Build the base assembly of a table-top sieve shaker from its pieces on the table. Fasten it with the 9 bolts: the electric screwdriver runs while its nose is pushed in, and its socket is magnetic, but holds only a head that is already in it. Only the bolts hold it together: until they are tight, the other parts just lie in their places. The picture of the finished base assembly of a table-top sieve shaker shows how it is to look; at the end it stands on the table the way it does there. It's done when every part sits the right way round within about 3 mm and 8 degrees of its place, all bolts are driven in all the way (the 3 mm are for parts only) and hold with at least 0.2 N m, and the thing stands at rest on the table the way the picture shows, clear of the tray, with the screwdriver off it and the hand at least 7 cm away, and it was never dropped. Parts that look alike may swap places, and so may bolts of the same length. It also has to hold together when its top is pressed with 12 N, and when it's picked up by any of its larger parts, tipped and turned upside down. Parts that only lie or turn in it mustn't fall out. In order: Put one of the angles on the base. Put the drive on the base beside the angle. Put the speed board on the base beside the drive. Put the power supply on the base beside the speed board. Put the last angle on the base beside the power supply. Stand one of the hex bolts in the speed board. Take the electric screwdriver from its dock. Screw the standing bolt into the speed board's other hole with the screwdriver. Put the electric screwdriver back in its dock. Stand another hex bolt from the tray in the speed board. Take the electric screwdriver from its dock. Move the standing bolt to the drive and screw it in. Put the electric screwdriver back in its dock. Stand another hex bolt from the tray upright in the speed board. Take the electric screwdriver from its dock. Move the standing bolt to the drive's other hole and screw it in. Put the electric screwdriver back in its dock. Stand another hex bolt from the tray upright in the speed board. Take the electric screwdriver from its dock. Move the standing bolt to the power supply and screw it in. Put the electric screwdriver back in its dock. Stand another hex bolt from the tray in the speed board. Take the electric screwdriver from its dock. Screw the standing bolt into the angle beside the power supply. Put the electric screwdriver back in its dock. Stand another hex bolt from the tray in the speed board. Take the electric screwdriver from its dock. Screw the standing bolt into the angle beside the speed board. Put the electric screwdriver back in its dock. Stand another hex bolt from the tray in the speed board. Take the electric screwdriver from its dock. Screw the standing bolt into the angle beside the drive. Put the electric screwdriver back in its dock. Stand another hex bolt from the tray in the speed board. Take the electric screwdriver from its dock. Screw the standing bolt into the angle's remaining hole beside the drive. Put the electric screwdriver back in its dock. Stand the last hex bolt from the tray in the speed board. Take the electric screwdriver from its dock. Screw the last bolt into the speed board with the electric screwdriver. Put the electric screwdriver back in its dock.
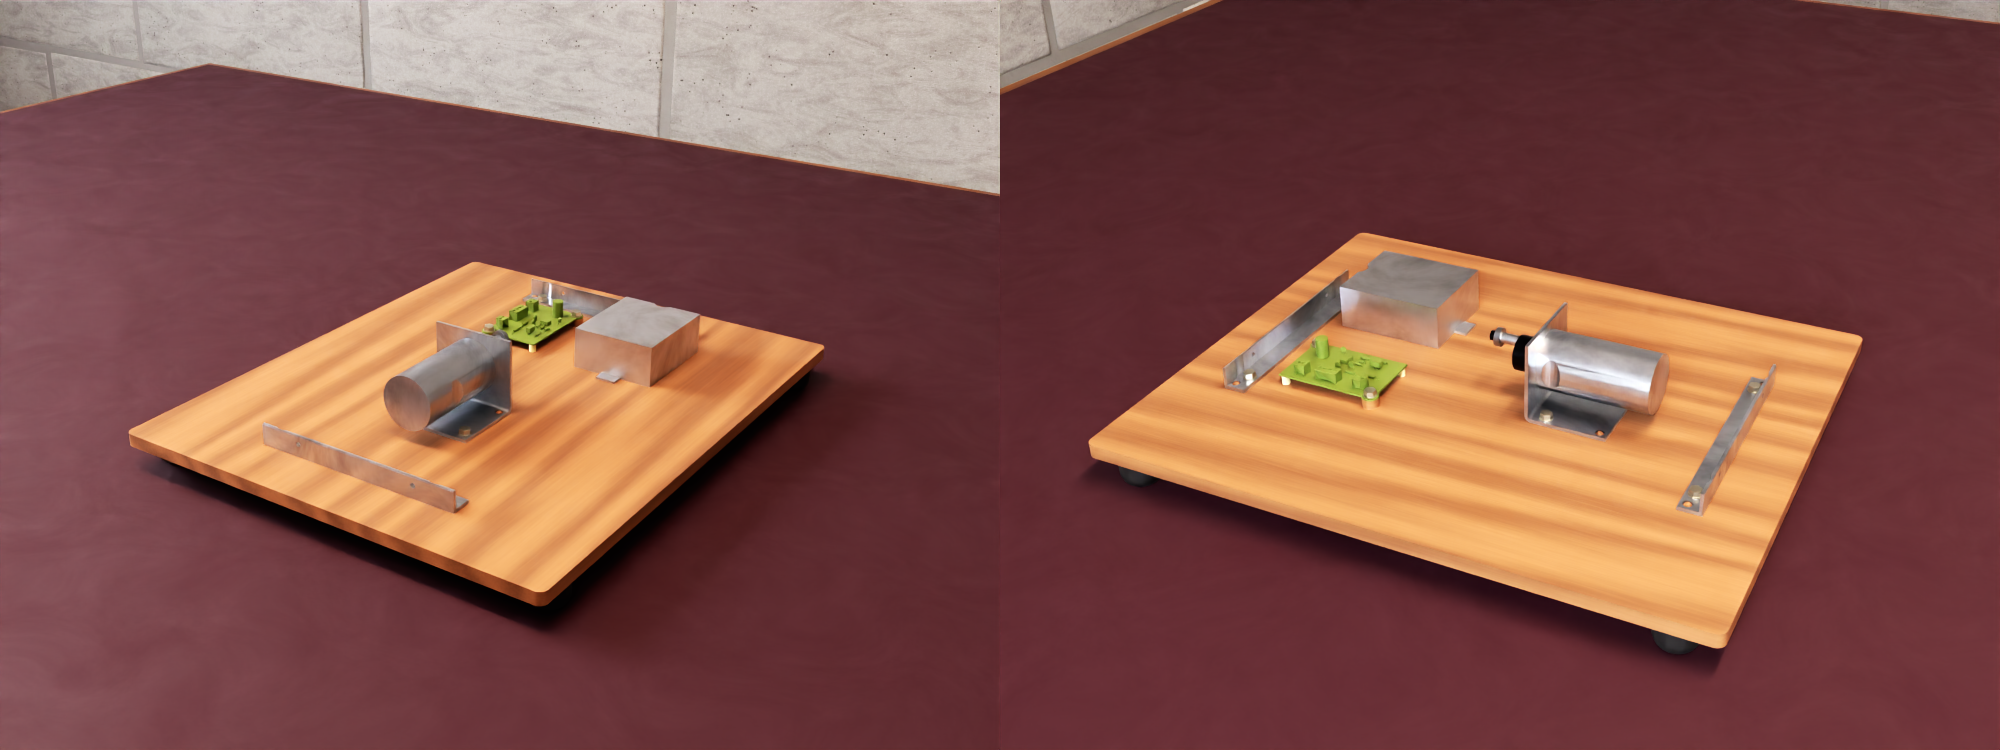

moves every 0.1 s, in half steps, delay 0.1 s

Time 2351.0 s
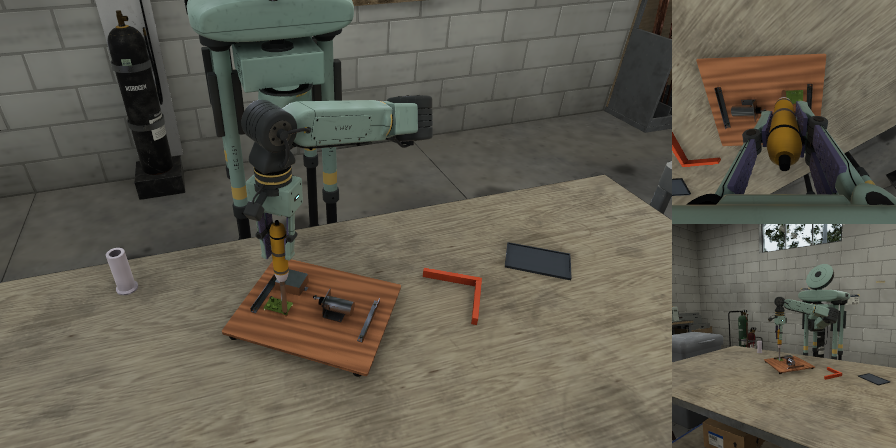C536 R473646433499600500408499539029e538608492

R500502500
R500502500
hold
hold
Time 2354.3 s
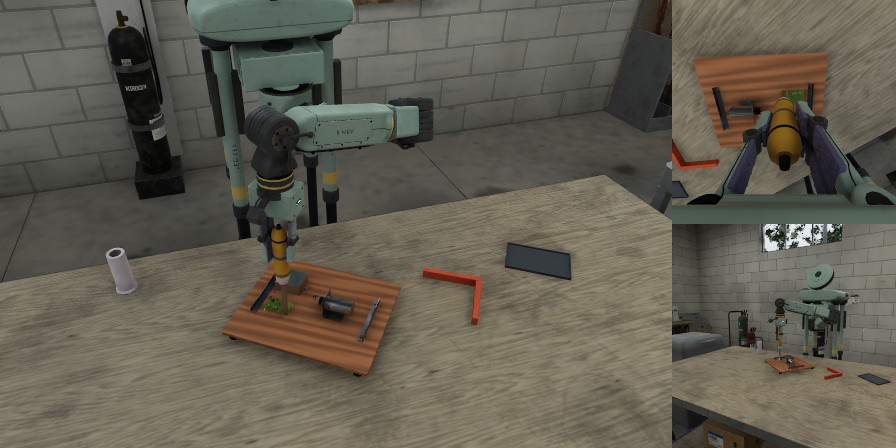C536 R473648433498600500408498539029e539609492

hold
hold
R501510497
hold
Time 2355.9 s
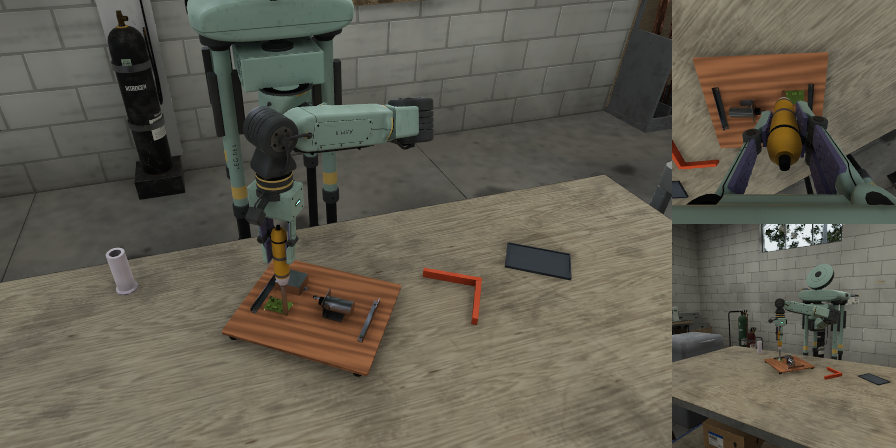C536 R473648433498600499408499539029e539609492

hold
hold
hold
hold
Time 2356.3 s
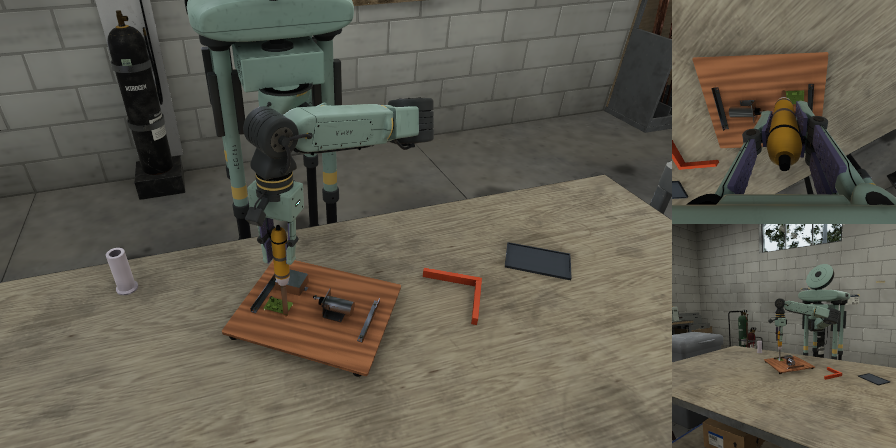C536 R473648433498600500408499539029e539609492

hold
hold
hold
hold
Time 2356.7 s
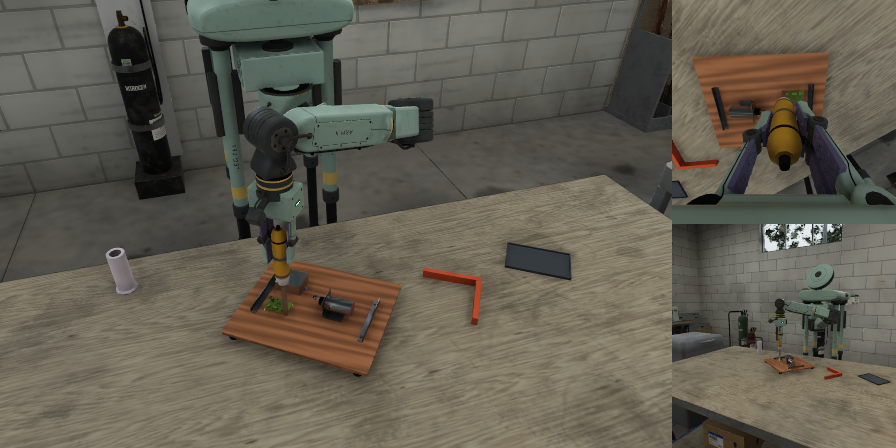C536 R473648433498600499408499539029e539609492

hold
hold
hold
hold
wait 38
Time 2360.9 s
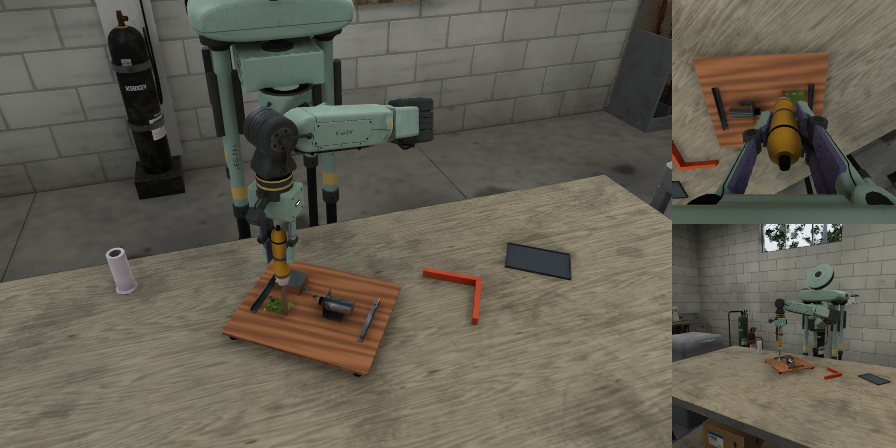C536 R473648433498600499408499539029e539609492

hold
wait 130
R502510499
R501506497
R501498497
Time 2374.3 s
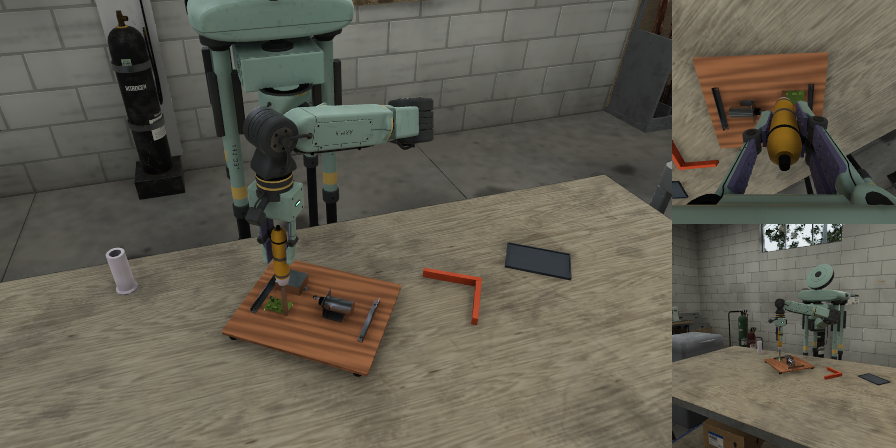C536 R473648433498600500408498539029e539609492

R501492497
R502482499
R500468500
R491454505
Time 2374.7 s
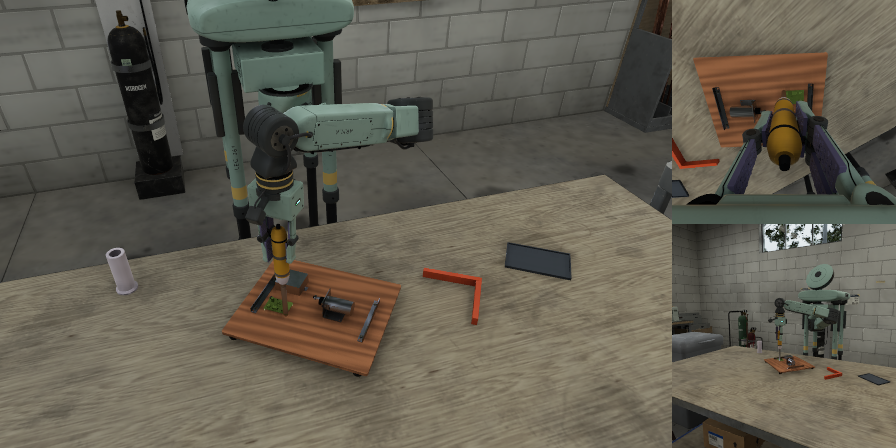C536 R473645432498600500408498539029e538607492

R480450509
R460450511
R442456515
R421466519
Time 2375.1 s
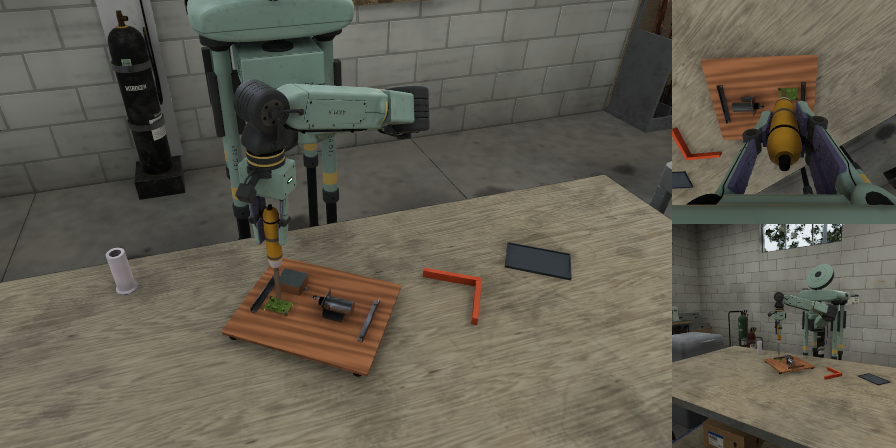C536 R467635435499600500408499539029e533600489

R407476523
R400486527
R399490529
R401490528
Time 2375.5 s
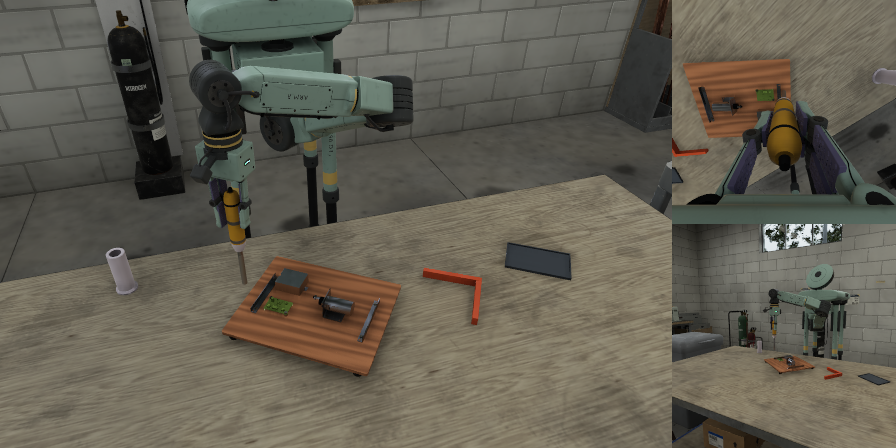C536 R444631441499600500408499539029e522593482

R401488528
R398488530e429496453
R400490531500500500500e426510450
R399492529
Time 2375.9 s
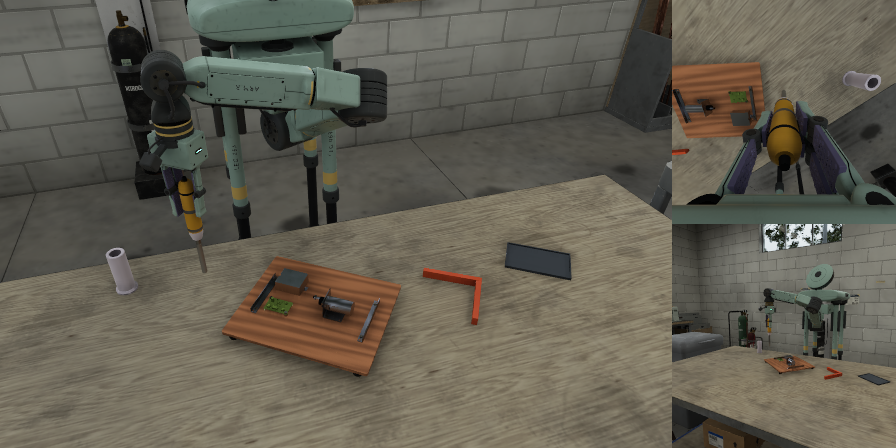C536 R425629447499600500408499539029e506591473

R402490526e418490468
R403488523e414508462
R399490525
R398490528
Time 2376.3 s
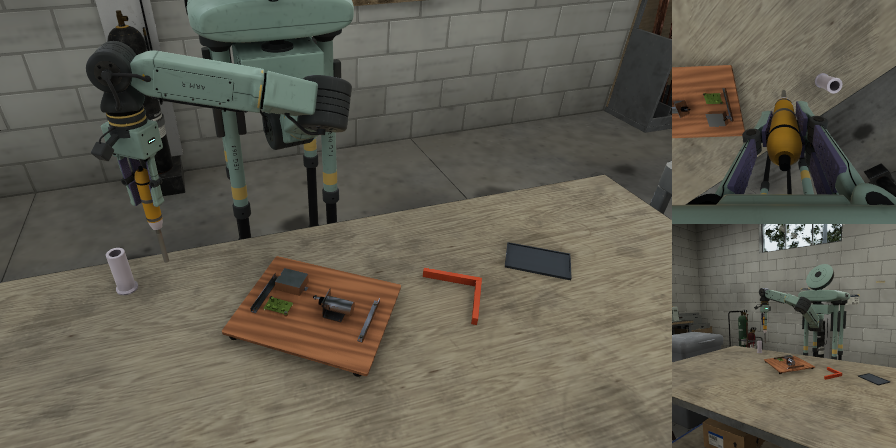C536 R404627453499600500408500539029e487591466

R401486528
R415496525
R431514521
R452534513
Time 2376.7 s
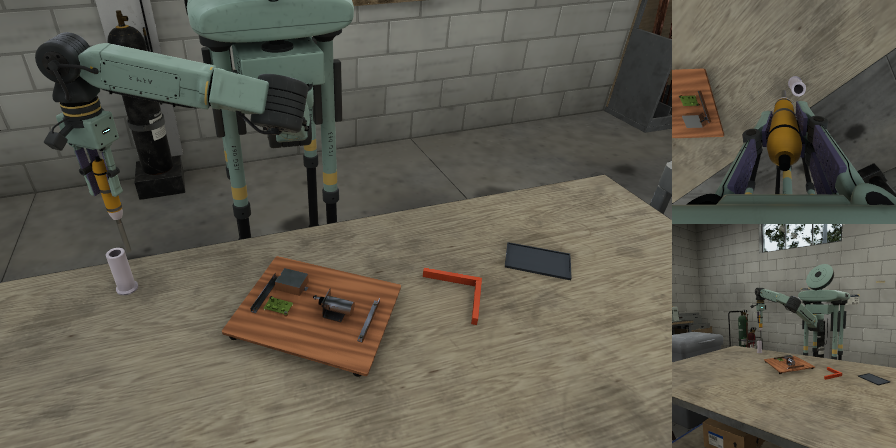C536 R384626459500600500408500539029e469588466

R473550506e482528485
R488564502
R497568499
R502562499
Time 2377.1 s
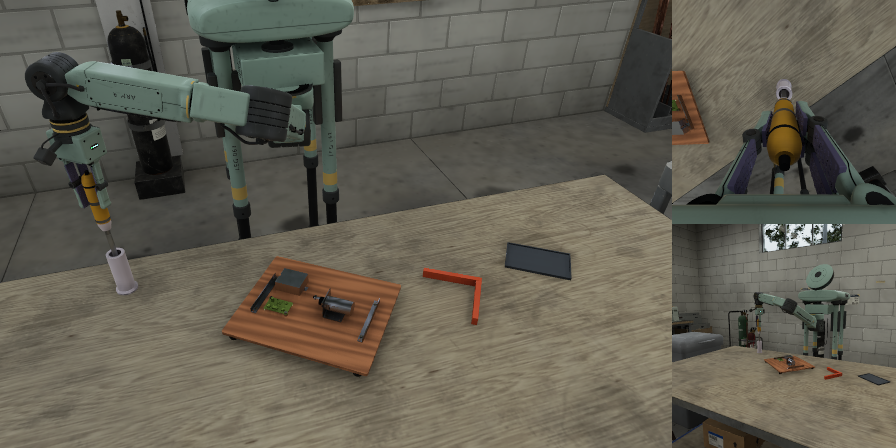C536 R378638461499600500408499539029e468594462

R503554501
R503542501
R502532503
R501524502
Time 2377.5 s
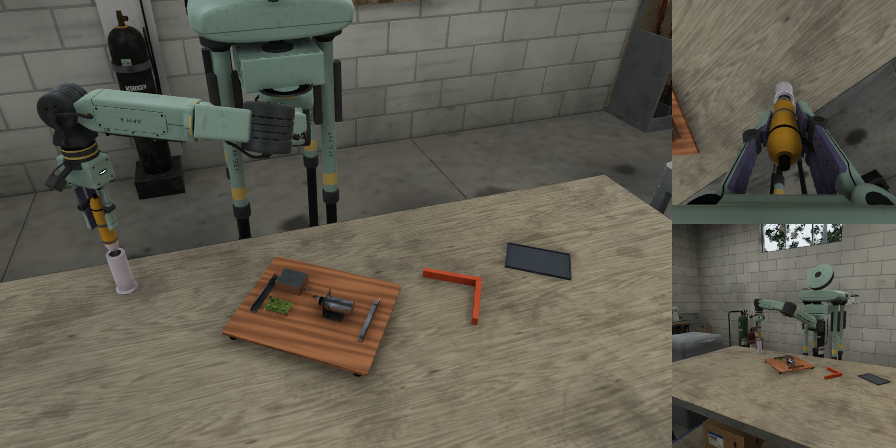C536 R379649461499600500408499539029e469599461

R500518500
R499510498
R499504498
R499502498
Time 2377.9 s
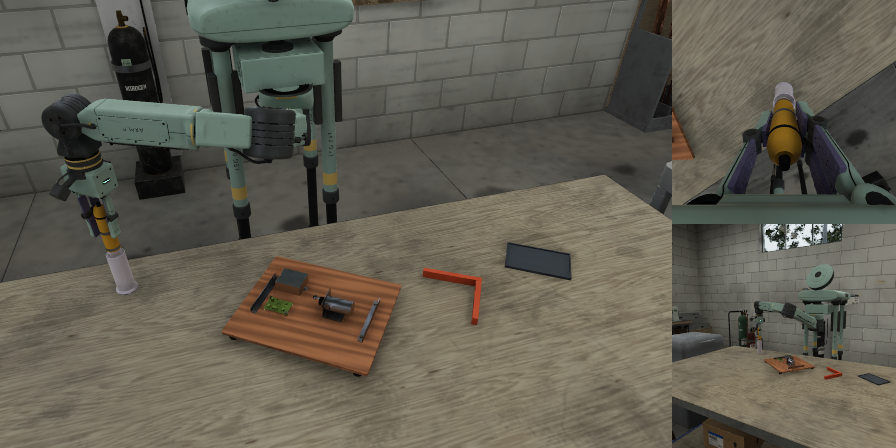C536 R379653461499600500408499539029e469600460

hold
hold
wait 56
R499500498500500500527
hold
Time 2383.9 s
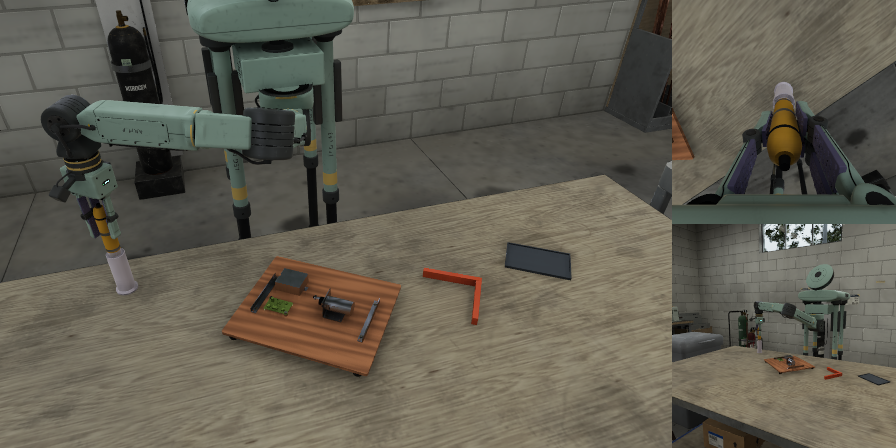C536 R378653461499600500408499539029e469600460

hold
hold
hold
hold
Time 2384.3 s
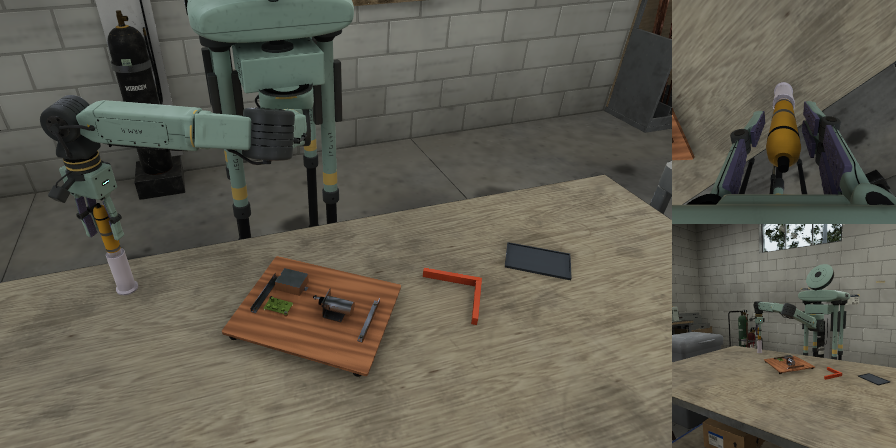C536 R378653460499600500408499539056e469600460

R500498500
R500488500
R500474500
R500458500
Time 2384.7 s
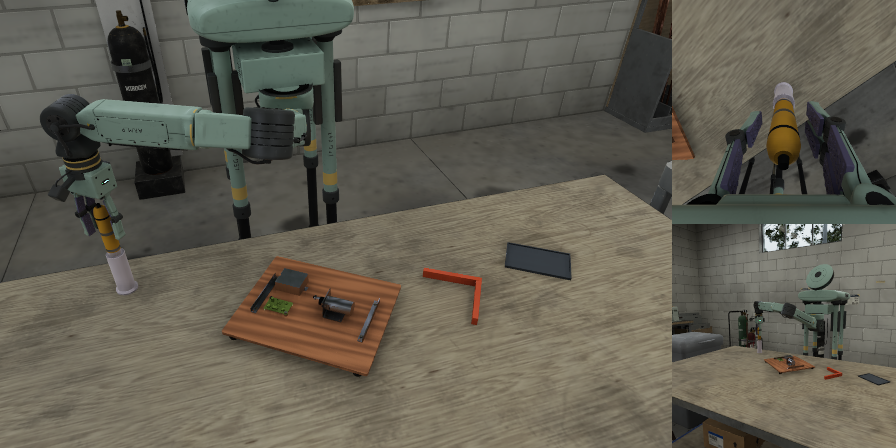C536 R378651460499600500408499539056e469599461

R500442500
R503426501
R503422501
R501432502
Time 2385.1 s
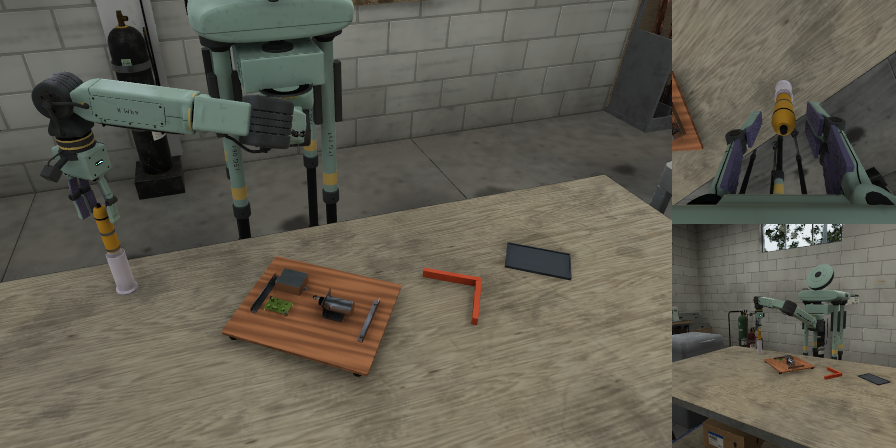C536 R379635461499600500408499539056e468592463

R498448501
R498464501
R500476500
hold
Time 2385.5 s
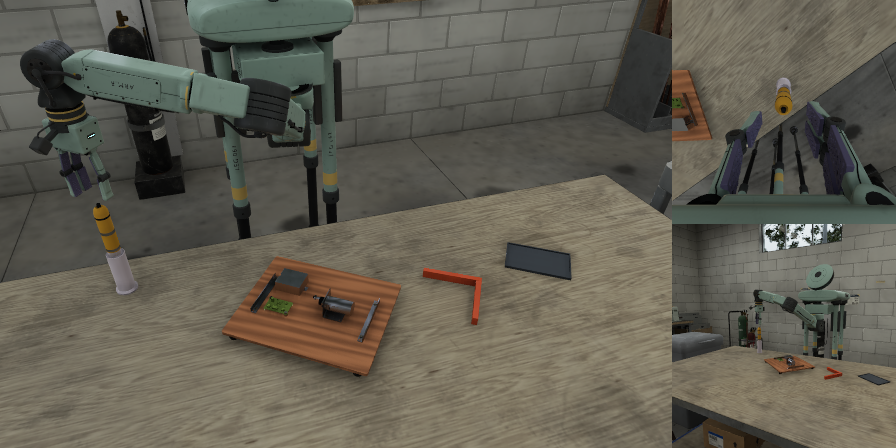C536 R379627461499600500408499539056e466589466

hold
hold
hold
hold
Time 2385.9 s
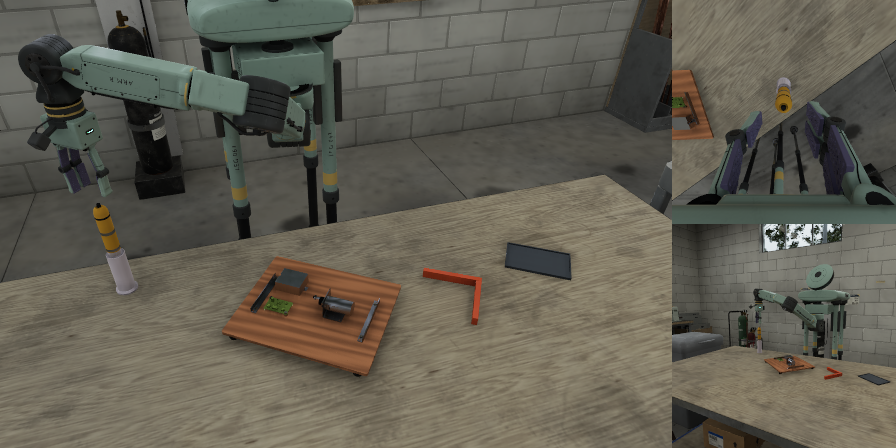C536 R379626461499600500408499539056e466589466

R500500500
hold
hold
hold
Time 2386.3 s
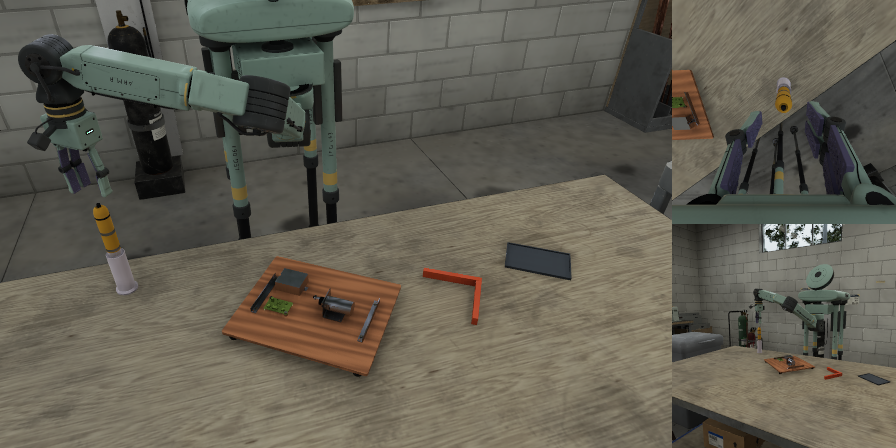C536 R379626461499600500408499539056e466589466

hold
hold
hold
hold
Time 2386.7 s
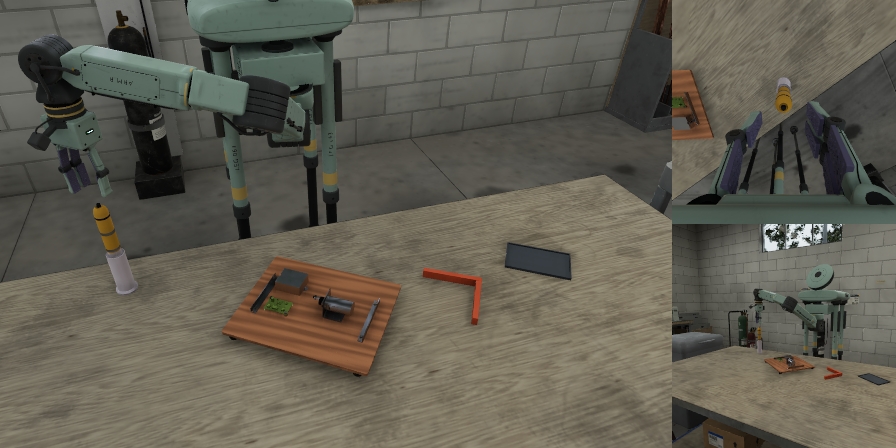C536 R379626461499600500408499539056e466589466

done
